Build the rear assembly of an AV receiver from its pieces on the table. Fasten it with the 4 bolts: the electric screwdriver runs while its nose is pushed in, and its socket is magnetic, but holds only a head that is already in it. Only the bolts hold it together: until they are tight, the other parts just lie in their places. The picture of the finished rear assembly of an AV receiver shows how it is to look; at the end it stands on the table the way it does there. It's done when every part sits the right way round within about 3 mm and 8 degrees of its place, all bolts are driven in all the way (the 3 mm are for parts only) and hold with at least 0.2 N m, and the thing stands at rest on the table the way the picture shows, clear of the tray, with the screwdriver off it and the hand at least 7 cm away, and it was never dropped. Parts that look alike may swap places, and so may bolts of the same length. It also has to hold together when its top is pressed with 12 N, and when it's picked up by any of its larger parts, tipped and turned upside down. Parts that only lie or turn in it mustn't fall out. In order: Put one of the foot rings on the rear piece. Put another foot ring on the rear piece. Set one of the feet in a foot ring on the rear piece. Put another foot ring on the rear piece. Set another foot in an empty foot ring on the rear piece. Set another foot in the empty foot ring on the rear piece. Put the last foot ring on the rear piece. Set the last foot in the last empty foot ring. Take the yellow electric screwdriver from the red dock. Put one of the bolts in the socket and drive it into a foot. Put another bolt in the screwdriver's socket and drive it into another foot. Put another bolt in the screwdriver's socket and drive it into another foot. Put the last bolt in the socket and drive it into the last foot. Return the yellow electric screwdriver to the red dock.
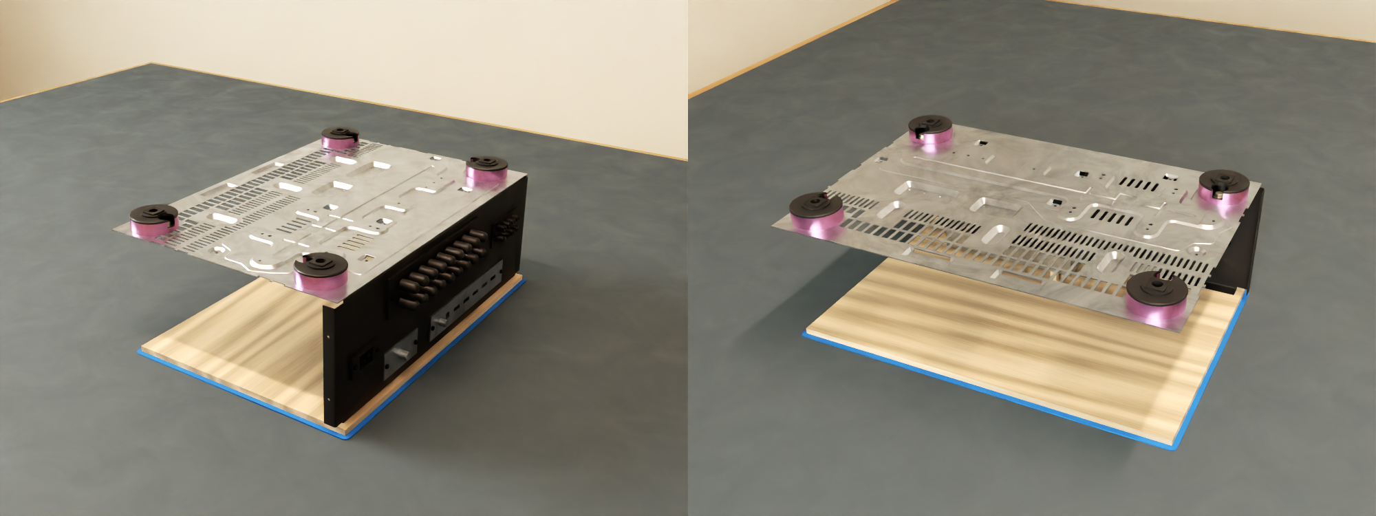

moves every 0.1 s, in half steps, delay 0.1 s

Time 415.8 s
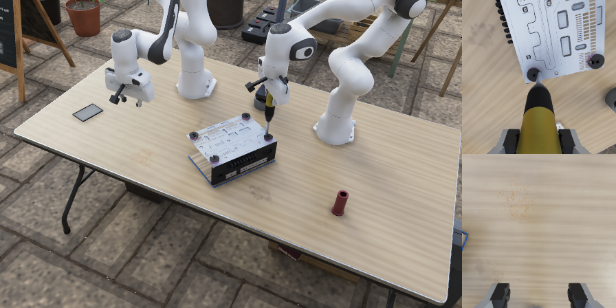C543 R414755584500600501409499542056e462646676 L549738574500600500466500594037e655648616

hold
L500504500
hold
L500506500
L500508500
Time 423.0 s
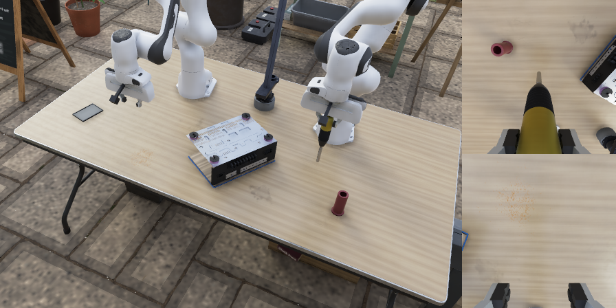C543 R414755584500600501409499542056e462646676 L595727523500600501408500539037e656649623

L568514421497468499500
L567518424499474498500
L555522438500486500500
L540528453497494499500
L525528469
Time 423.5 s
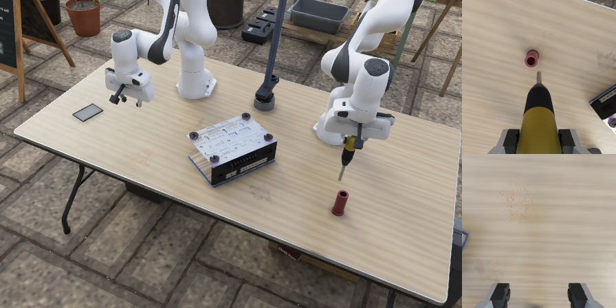C543 R414755584500600501409499542056e462646676 L612732505500600500402500518037e647646614

L514528483499500498500
L503516492
hold
L500498500
hold
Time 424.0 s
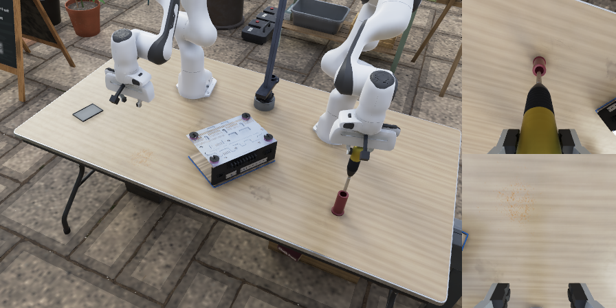C543 R414755584500600501409499542056e462646676 L614737501501600500402501517037e645646611

L500498500
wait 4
L500504500
L502520499
L502536499
L501544497501500502500
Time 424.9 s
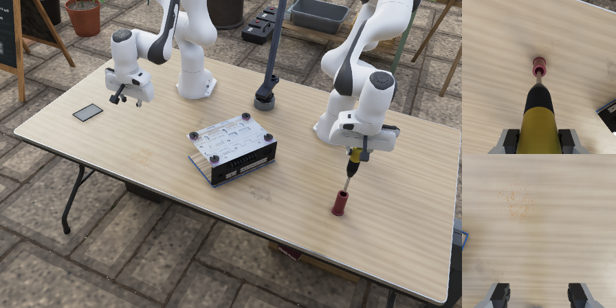C543 R414755584500600501409499542056e462646676 L615739501501600500402501518037e644646610

L499544498
L500546500
L498546501
L498544501
L499540503
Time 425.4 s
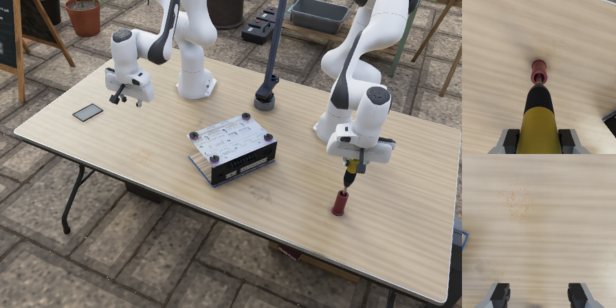C543 R414755584500600501409499542056e462646676 L614753501500600500402500518037e638645603

L501534502
L502530499
L502524499
L503518501
L500512500
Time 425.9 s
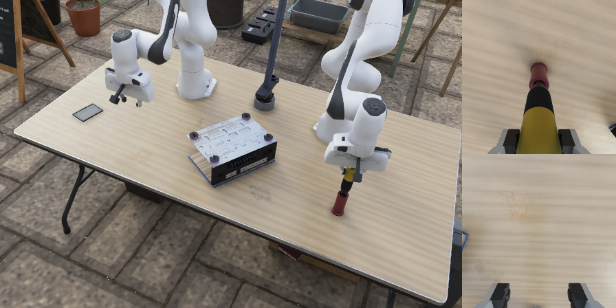C543 R414755584500600501409499542056e462646676 L615761501500600500402500518037e634646599

L500510500
L499508498
L500506500
L500502500
hold
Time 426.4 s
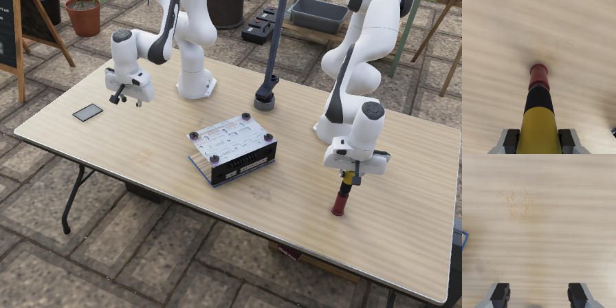C543 R414755584500600501409499542056e462646676 L615764501500600500402500517037e632646597

hold
hold
hold
L500502500499500498527
hold
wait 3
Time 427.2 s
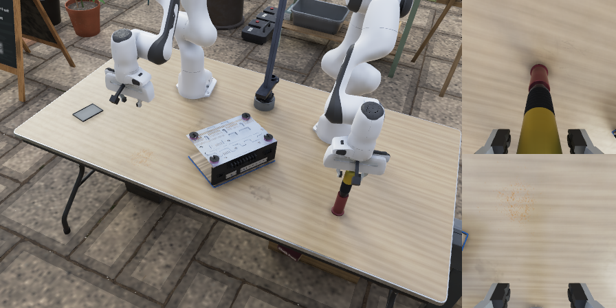C543 R414755584500600501409499542056e462646676 L615764501500600500402500517064e632646597

hold
L500498500
L501484502
L501464502
L500442500
L499426498e543498537
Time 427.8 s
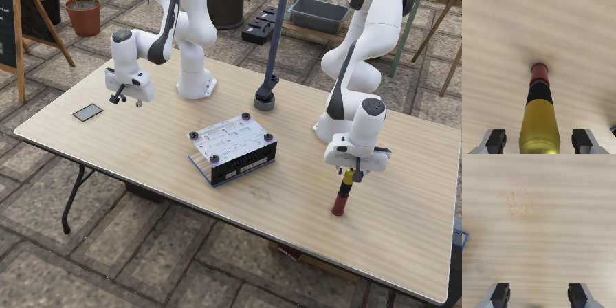C543 R414755584500600501409499542056e462646676 L615760501501600499402501518064e634646599

L499428498
L500442500
L500466500
hold
hold
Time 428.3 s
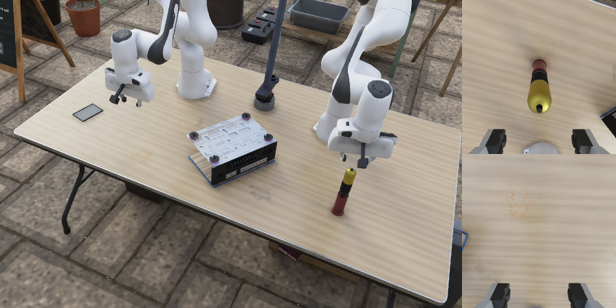C543 R414755584500600501409499542056e462646676 L615745501500600499402501517064e643646607

hold
L500500500
hold
hold
hold
